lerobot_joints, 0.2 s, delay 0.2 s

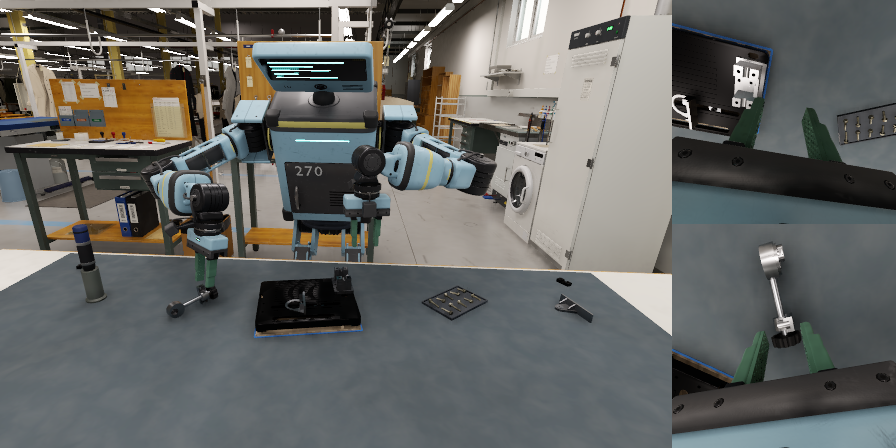R joints 89 44 -70 100 61 -94 89, 537 -259 829, 13 -11 -98, -61 -80 1, 38. L joints 103 36 -76 113 -99 100 -95, 455 141 913, 2 0 -100, -19 98 0, 45. Torso joints 405. Base. Camera 1337 122 1271, -94 -6 -33, -7 100 1
{"right_j1.pos": 89.5, "right_j2.pos": 43.7, "right_j3.pos": -70.4, "right_j4.pos": 100.0, "right_j5.pos": 60.9, "right_j6.pos": -93.7, "right_j7.pos": 89.0, "right_grip.pos": 34, "left_j1.pos": 102.6, "left_j2.pos": 36.2, "left_j3.pos": -75.8, "left_j4.pos": 113.2, "left_j5.pos": -99.5, "left_j6.pos": 99.6, "left_j7.pos": -94.6, "left_grip.pos": 41, "t1.pos": 404.8, "forward.pos": 0.0, "left.pos": 0.0, "turn_left.pos": 0.0}

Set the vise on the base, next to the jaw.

{"right_j1.pos": 88.8, "right_j2.pos": 43.3, "right_j3.pos": -70.7, "right_j4.pos": 98.9, "right_j5.pos": 60.2, "right_j6.pos": -92.8, "right_j7.pos": 88.6, "right_grip.pos": 34, "left_j1.pos": 102.6, "left_j2.pos": 36.2, "left_j3.pos": -75.8, "left_j4.pos": 113.1, "left_j5.pos": -99.4, "left_j6.pos": 99.6, "left_j7.pos": -94.6, "left_grip.pos": 41, "t1.pos": 404.8, "forward.pos": -0.1, "left.pos": 0.0, "turn_left.pos": 0.0}
